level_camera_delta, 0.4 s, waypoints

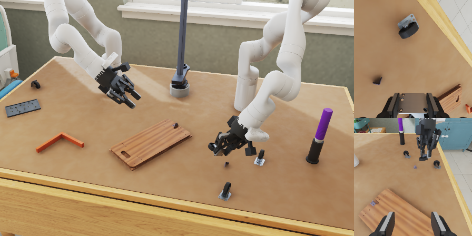R -157 628 1013, 72 67 -16, -22 0 -98, 54. L 165 746 871, -46 88 10, -83 -39 -41, 40. Camera 868, 0 57 82, 100 0 0

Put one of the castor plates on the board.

R500500500 L399479560534458517485
